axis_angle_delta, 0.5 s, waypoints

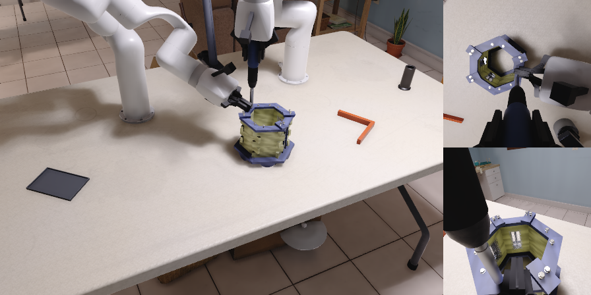R 378 -68 916, 73 58 -36, 58 -80 -11, 0. L 377 -42 1080, 0 1 -100, -68 -73 0, 34. Camera 1307 -566 1572, -72 33 -62, 42 91 0

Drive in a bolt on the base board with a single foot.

right position: -0.2 -0.2 -0.8; rotation: -0.44 0.90 0.00 1.3; gripper: 0.0
left position: 0.0 0.0 -0.7; rotation: -0.01 0.99 -0.11 0.3; gripper: 0.0
